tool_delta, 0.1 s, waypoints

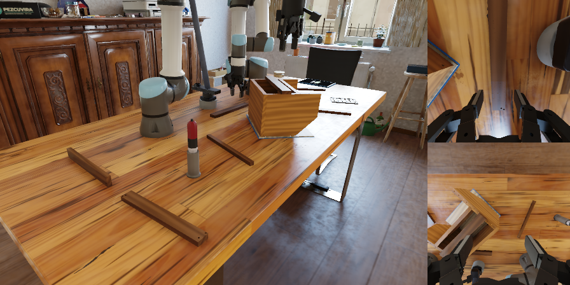R 267 110 1025, 0 100 0, -64 0 -76, 85. L 129 398 1465, 0 100 0, -72 0 69, 54. Camera 489, 0 43 90, 100 -1 0

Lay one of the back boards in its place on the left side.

L497501538500500499500
